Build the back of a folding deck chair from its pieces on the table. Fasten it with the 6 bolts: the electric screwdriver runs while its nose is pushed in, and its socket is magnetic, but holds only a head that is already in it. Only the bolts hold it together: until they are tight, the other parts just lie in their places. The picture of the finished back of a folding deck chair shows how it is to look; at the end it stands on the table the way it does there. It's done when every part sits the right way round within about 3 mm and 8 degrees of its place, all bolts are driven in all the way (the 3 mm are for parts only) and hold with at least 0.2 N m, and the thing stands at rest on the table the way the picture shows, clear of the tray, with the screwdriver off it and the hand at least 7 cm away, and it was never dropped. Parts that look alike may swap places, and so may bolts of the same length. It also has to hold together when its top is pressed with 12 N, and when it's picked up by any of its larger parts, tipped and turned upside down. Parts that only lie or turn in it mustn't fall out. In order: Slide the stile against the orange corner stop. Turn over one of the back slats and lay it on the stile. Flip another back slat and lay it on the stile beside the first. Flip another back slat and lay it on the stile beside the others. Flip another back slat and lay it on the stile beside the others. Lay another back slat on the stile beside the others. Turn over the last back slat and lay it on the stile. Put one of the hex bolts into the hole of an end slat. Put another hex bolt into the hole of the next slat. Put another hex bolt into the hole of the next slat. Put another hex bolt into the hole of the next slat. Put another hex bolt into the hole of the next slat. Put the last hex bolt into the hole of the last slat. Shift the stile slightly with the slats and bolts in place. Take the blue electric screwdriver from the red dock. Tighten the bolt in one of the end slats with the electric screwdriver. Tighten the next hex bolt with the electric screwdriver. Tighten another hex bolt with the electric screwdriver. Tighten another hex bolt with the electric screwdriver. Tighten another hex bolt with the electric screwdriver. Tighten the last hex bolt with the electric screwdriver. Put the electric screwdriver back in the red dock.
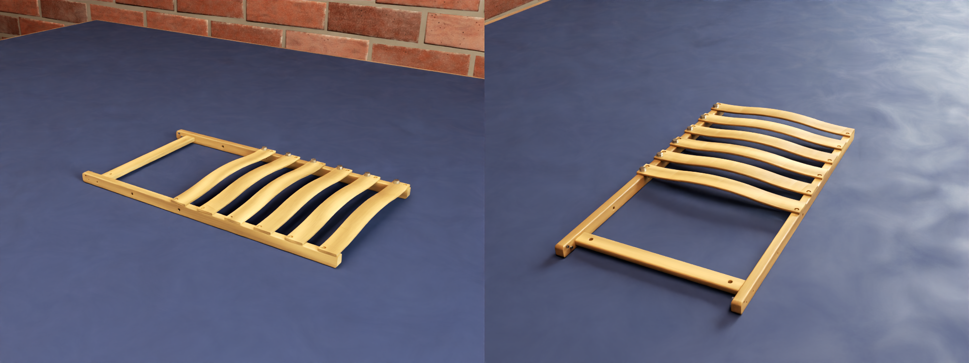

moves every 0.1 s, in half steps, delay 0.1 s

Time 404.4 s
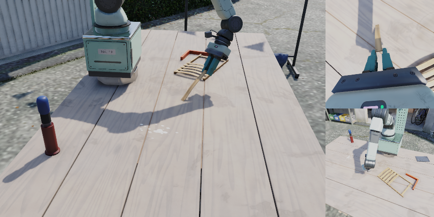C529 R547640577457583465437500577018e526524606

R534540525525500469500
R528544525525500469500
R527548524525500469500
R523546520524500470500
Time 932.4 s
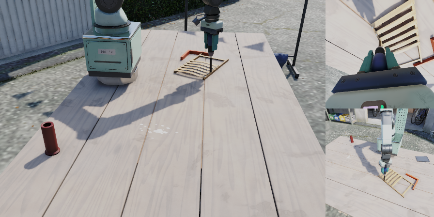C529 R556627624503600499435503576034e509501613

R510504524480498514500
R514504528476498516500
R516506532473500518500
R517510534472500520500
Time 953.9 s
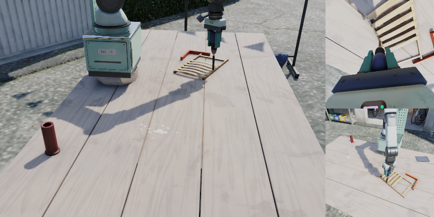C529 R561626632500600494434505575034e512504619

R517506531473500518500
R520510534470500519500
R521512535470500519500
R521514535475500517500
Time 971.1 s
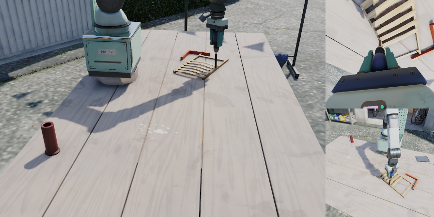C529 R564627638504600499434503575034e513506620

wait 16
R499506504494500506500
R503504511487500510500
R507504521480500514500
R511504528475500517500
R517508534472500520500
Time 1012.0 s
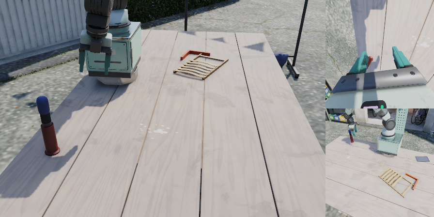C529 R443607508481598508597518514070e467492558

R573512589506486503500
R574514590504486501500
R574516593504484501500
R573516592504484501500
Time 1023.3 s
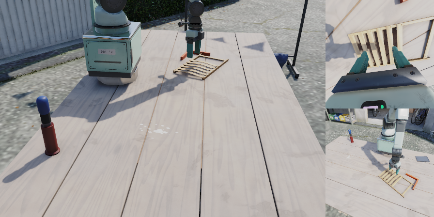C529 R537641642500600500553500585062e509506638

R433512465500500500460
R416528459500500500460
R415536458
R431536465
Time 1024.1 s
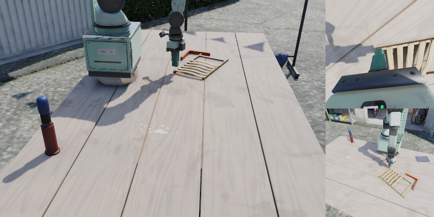C529 R514652631500600500553500585000e516511628

hold
hold
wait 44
R500502500
R500506500
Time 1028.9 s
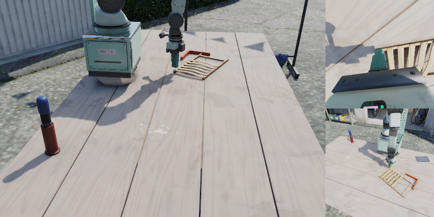C529 R514652631500600500553500585000e516512628

R499512501
R499512501
R500510500
R500510500
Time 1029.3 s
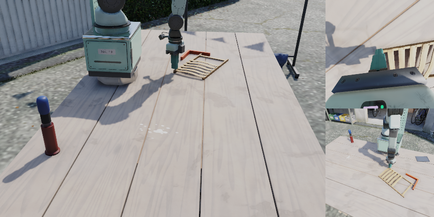C529 R514654631500600500553500585000e518514628

R500510500
R500510500
R500508500
R500500500
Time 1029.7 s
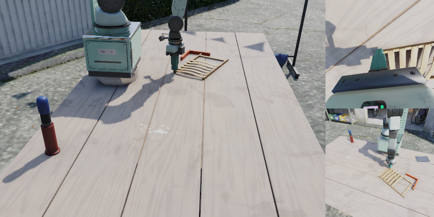C529 R514656631500600500553500585000e519516628

hold
hold
hold
hold
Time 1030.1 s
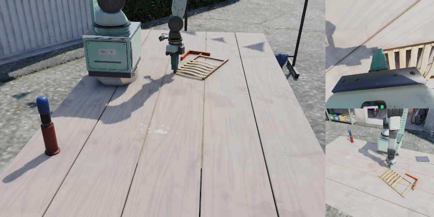C529 R514656631500600500553500585000e519516628

hold
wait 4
R499506499
R497510500
R496514499
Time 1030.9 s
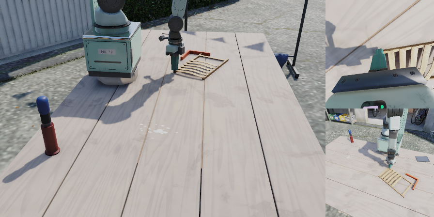C529 R514656631500600500553500585000e519516628

hold
hold
R493512499
hold
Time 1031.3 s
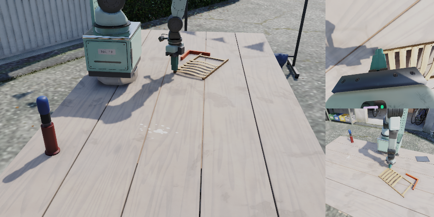C529 R514656631501600500553500585000e519516628

R493514496
R493514496500500503500
hold
R491512494
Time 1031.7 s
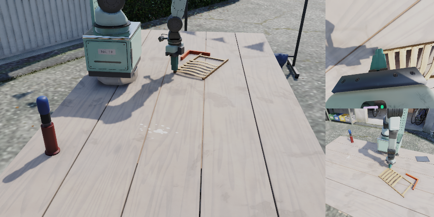C529 R513656631501600500553499585000e519516628

hold
R491514494
hold
R493514496
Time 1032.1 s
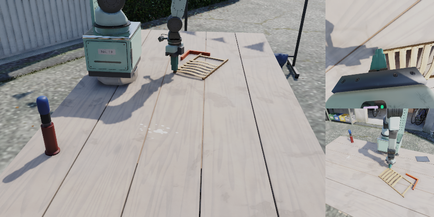C529 R513656631501600500553499585000e519516628

R494514497
hold
hold
hold
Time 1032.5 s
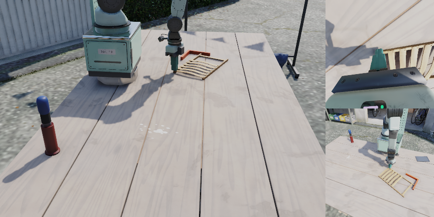C529 R513656631501600500553499585000e519516628

hold
hold
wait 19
R494512500
R496498501
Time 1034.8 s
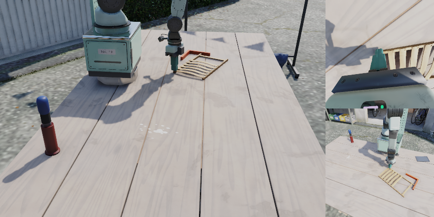C529 R513656631501600500553500585000e519516628

R497480503
R514468525
R540468556
R556478583
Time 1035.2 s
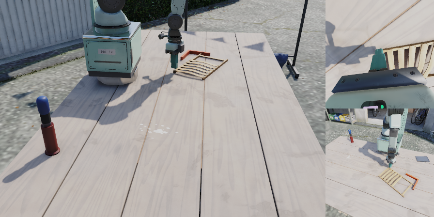C529 R514653633500600500553500585000e516512630

R560488593
R556496589
R546502576
R533512555
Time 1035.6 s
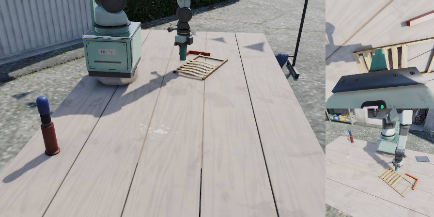C529 R526650650500600500553500585000e509511646

R521522535
R510522516
hold
R501502501
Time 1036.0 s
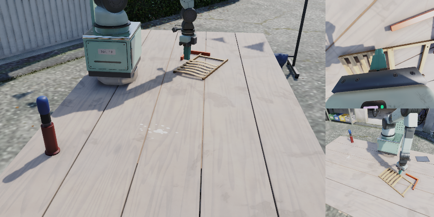C529 R531653659500600500553500585000e509516653

hold
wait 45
R501502499
R500504497
R500508497
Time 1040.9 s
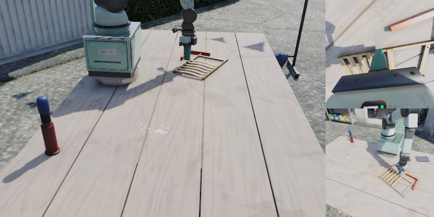C529 R531653659500600500553500585000e509516652

R499510499
R500510500
R500510500
R500510500
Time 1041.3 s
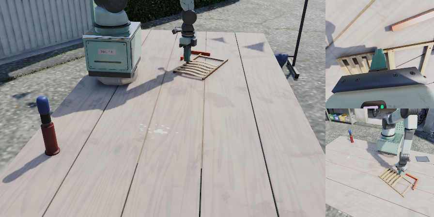C529 R531655659500600500553500585000e510518652

R500510500
R500500500
hold
hold
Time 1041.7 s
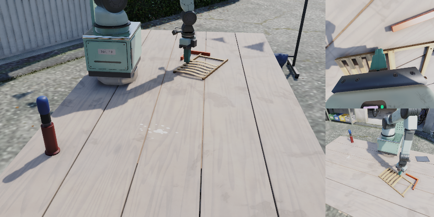C529 R531656659500600500553500585000e510518653

hold
hold
hold
hold
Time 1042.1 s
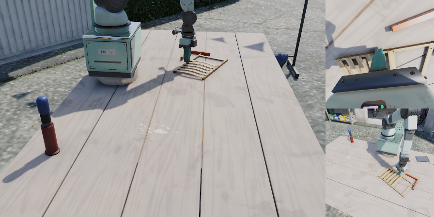C529 R531656659500600500553500585000e510518652

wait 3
R500504500
R500510500
R499514499
hold
hold
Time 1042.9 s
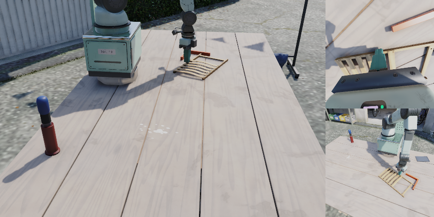C529 R531656659500600500553500585000e510519652

R497514497
hold
hold
R496514496
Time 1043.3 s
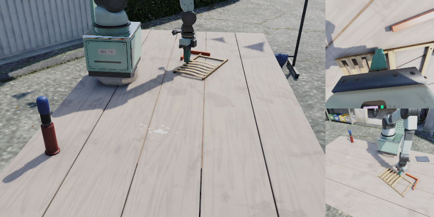C529 R531656659501600500553500585000e510519652

hold
R494514494
hold
hold
R494516494
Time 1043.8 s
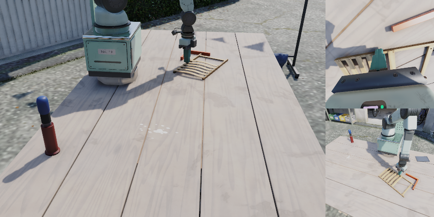C529 R531656658501600500553499585000e511518652

R496516496
hold
R497514497
hold
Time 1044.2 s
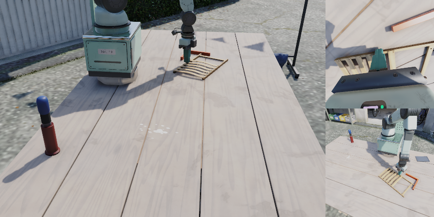C529 R531656658501600500553499585000e511518652

hold
hold
hold
hold
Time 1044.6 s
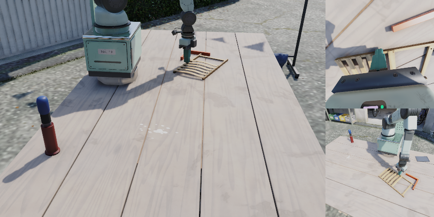C529 R531656658501600500553500585000e511519652

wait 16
R497508497
R497490500
R503476508
R518472527500498500500
R527482538
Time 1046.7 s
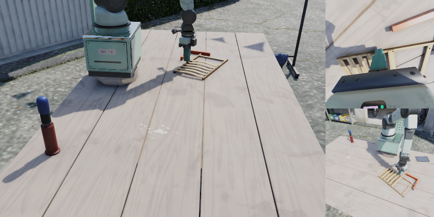C529 R531654659500600500553500585000e509517653

R521500532
R511510523
hold
hold
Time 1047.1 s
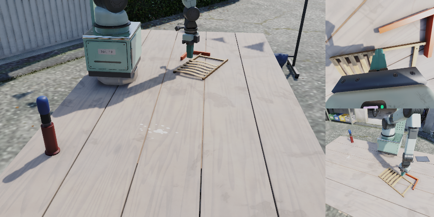C529 R535653665500600500552500585000e507518657

hold
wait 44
R501504499
R501508499500502500500
R499510499
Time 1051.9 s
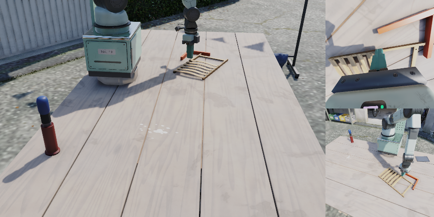C529 R535653666500600500552500585000e507518657

R499508499
R499508499
R500510500
R500512500
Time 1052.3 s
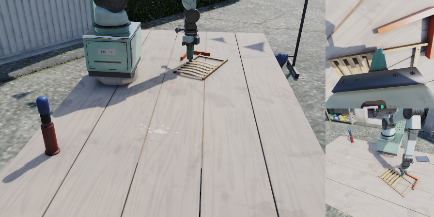C529 R535655665500600500553500585000e508520657

R499512499
R500498500
R500498500
hold
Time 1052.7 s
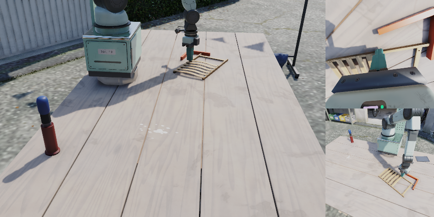C529 R535656665500600500553500585000e508520657

hold
hold
hold
hold
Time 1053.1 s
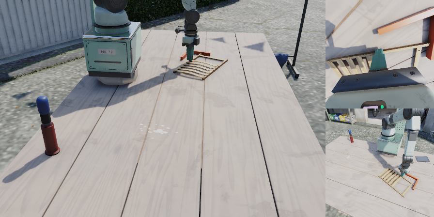C529 R535656665500600500553500585000e508520657

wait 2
R500502500
R499508499
R499512499
R496514499
R496514499
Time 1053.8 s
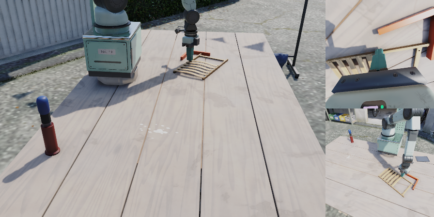C529 R535656665500600500553500585000e508520657

hold
hold
R494514497500500503500
R494514494
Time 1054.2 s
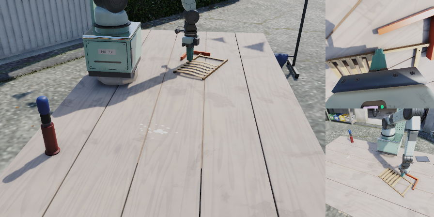C529 R535656665501600500553500585000e508521657

R494516494
R493516493
hold
hold
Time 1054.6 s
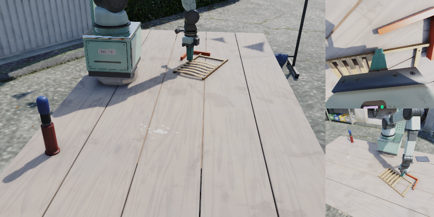C529 R535656665501600500553499585000e509520657

R494516494
R494516497
hold
hold
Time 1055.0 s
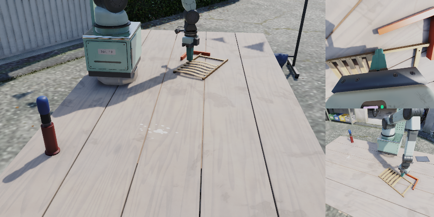C529 R535656665501600500553500585000e509520657

hold
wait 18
R494514497
R494500497
R494482494
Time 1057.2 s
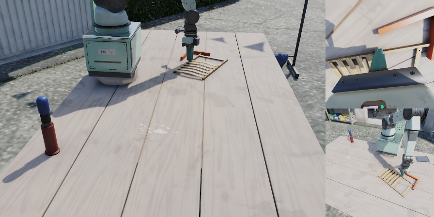C529 R535656665501600500553500585000e508521657

R496464482
R501452465500500500540
R505450443500500500540
R510452428500500500540
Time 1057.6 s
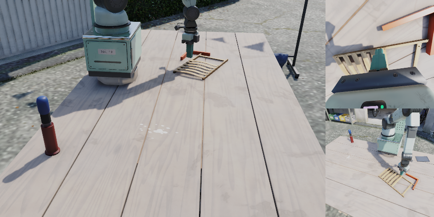C529 R534650661500600500553500585001e507515654

R511460424500500500540
R508472435500500500540
R507486448
R504498465499500501500
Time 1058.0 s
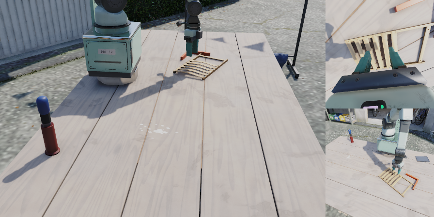C529 R536642647500600500553500585059e507507642

R503504483
R501502493
hold
hold
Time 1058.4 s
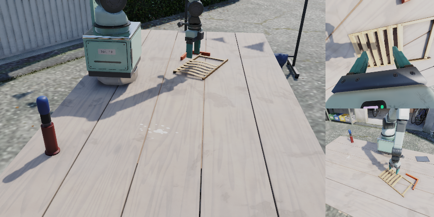C529 R537641642500600500553500585070e508506639

hold
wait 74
R500490500
R500470500
R503458500
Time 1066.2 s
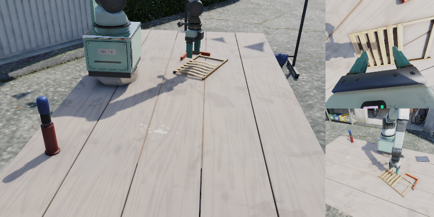C529 R537641642500600500553501585070e508506639

R503460500
R501474501
R500488500
hold
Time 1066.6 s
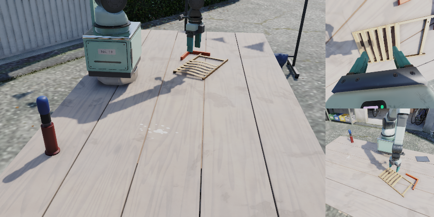C529 R537633642500600500553500585070e503501639

hold
hold
hold
hold
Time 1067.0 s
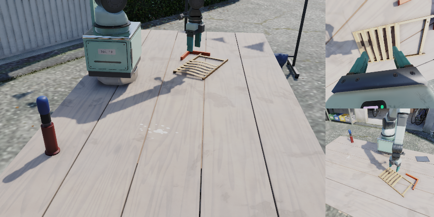C529 R537633642500600500553500585070e502500639

hold
hold
hold
hold
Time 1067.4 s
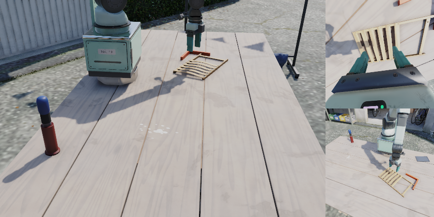C529 R537633642500600500553501585070e502500639

done
